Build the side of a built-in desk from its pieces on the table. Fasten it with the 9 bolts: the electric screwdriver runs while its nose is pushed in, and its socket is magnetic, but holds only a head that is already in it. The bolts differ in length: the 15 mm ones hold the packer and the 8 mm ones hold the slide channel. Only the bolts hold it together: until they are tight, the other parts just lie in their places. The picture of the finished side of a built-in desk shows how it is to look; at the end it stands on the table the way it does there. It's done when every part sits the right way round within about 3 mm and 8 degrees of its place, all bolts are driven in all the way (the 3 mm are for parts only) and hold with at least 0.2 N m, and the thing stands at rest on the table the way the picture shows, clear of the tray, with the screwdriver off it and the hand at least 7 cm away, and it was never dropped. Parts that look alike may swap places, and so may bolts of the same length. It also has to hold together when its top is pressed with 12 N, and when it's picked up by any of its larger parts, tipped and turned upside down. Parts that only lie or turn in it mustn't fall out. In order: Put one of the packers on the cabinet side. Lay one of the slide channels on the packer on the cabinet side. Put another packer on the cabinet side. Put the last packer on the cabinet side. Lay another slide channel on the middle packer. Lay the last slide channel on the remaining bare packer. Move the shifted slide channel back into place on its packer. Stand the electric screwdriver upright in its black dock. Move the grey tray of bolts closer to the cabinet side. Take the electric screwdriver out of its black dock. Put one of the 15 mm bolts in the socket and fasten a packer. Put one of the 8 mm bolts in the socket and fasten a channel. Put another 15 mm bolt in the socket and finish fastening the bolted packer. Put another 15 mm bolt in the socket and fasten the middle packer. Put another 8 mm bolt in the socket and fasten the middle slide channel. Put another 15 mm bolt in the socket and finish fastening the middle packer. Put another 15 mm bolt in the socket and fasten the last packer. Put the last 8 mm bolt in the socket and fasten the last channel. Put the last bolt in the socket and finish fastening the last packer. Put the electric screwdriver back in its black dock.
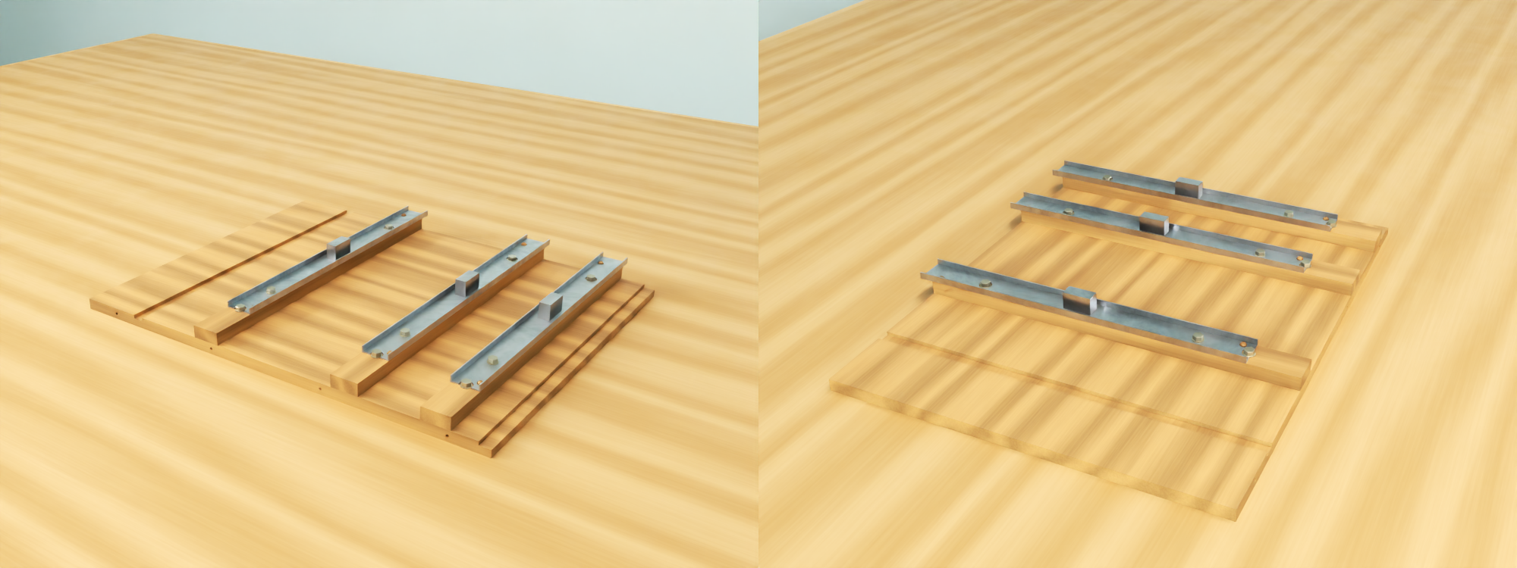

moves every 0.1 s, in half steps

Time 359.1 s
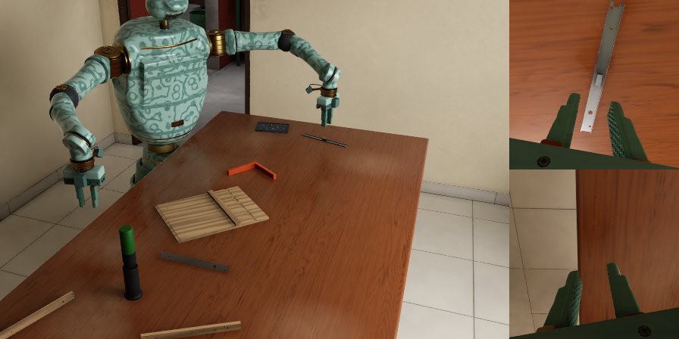C527 R376716608499600503599501490030e346654676 L581722780501600502561498579032e539643836

hold
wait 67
L498504502
L498516506
L498530510
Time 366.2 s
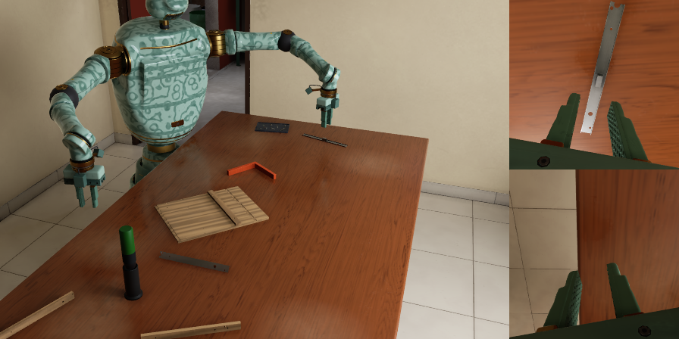C527 R376716608499600503599501490030e346654676 L580724781501600502561498579032e539643836

L498542510500498500500
L498546508
L498540506
L498532506
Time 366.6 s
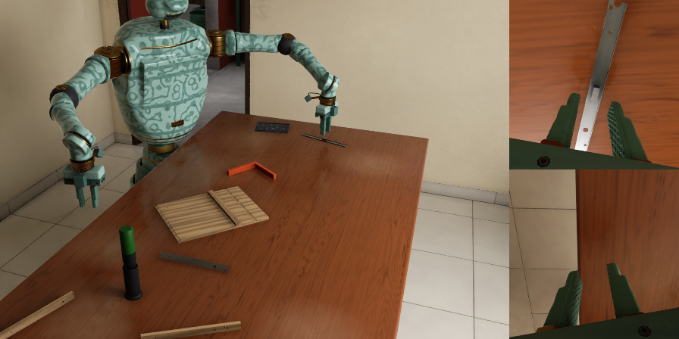C527 R376716608499600503599501490030e346654676 L580733782501600502560498580032e539647835

L498526506
L498522504
L498520500
L500514500
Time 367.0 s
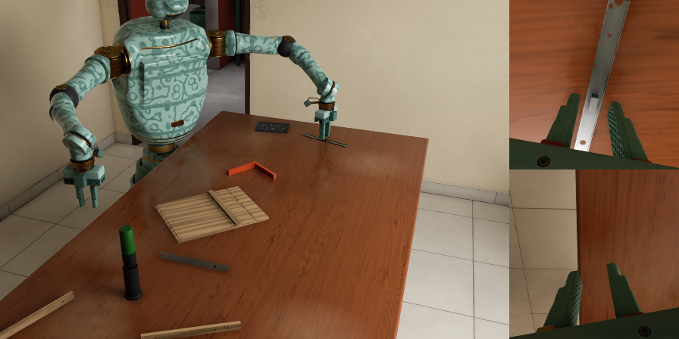C527 R376716608499600503599501490030e346654676 L580738783501600502560498580032e539649834

L500510500
L500506502
hold
hold
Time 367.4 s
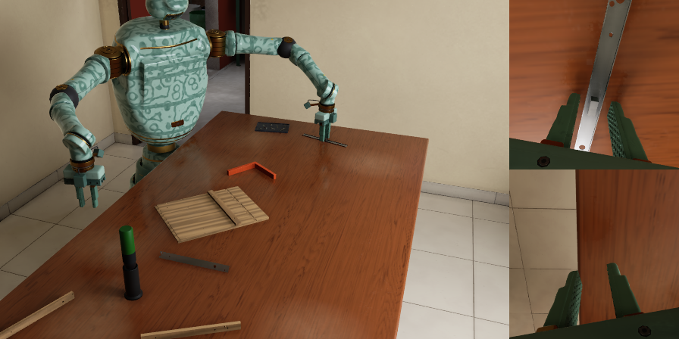C527 R376716608499600503599501490030e346654676 L580740783501600502560498580032e539650834

hold
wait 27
L500500500500500500467
hold
hold
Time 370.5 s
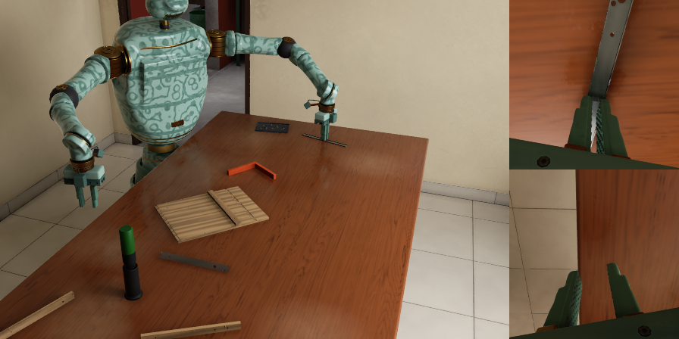C527 R376716608499600503599501490030e346654676 L580740783501600502560498580007e539650834

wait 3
L498498500
L498486500
L498468500
L500444500
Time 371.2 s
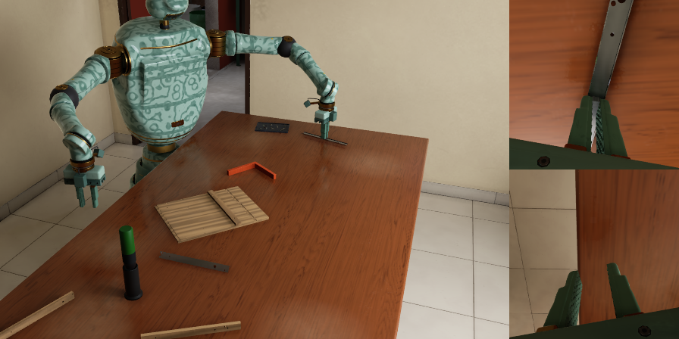C527 R376716608499600503599501490030e346654676 L580738783501600502560498580007e539649835

L500424502
L500414502
L498416500e498466514
L498430500
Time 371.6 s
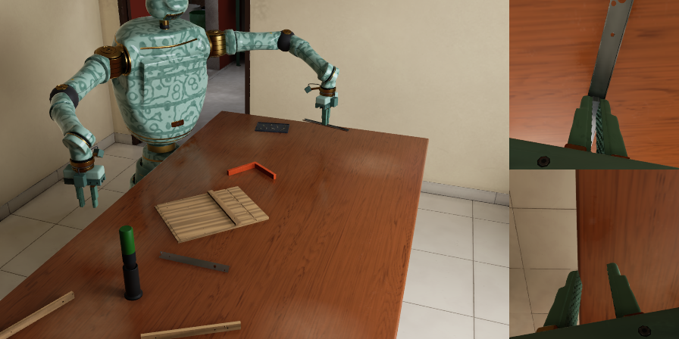C527 R376716608499600503599501490030e346654676 L580720783501600502560498580007e539642840

L500444500
L500466500
L500486500
hold
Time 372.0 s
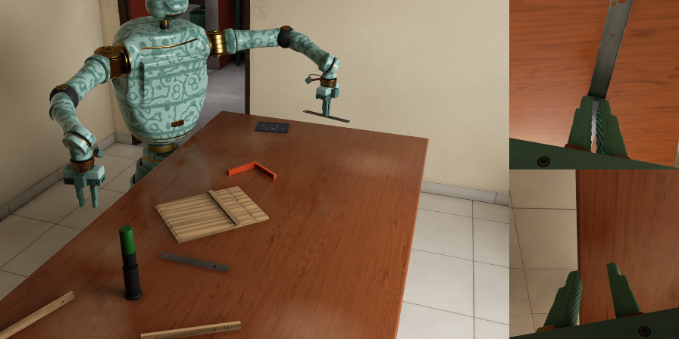C527 R376716608499600503599501490030e346654676 L580712783501600502560498580007e539640840

hold
L500498502
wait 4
B501499500
B502496501
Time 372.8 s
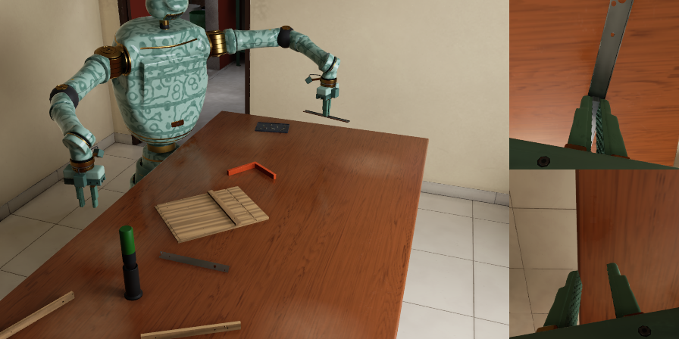C527 R376716608499600503599501490030e346654676 L580712783501600502560498580007e539640840

B504492501
B506488502
B509484502
B511480503
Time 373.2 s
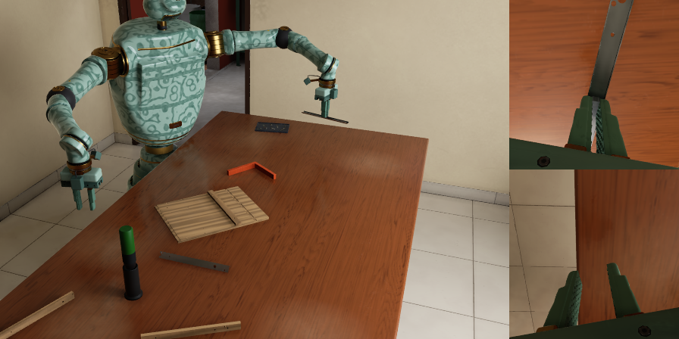C527 R375716603499600503600501490030e344654670 L578712779501600502560498580007e536640836

B512476503
B514473504
B516470504
B518467505
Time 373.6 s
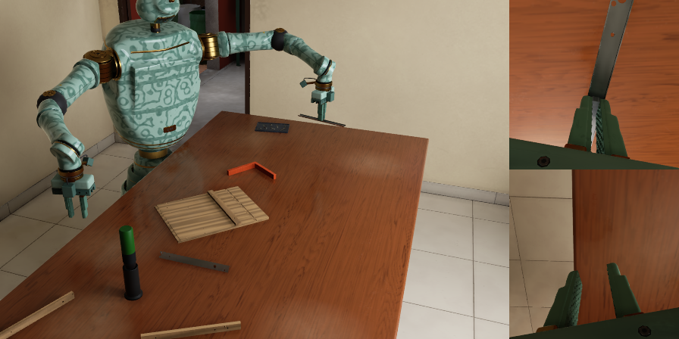C527 R372716591499600503600501491030e341654658 L573712769501600502559498581007e531640826

B519464505
B520461506
L498498500 B522459506
B523457506
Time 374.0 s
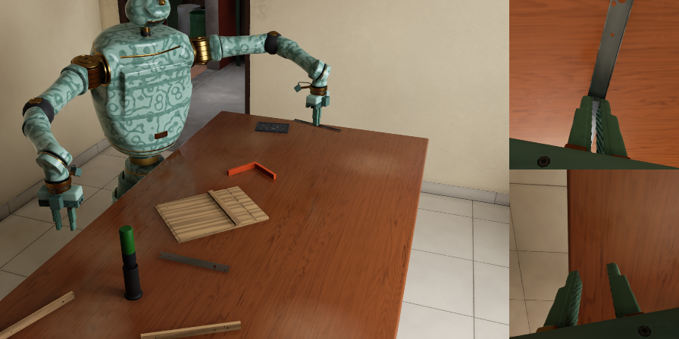C527 R368716573499600503600501493030e336654640 L566712755501600502557498582007e523640811

B524455506
B525454507
B526452507
B526451507
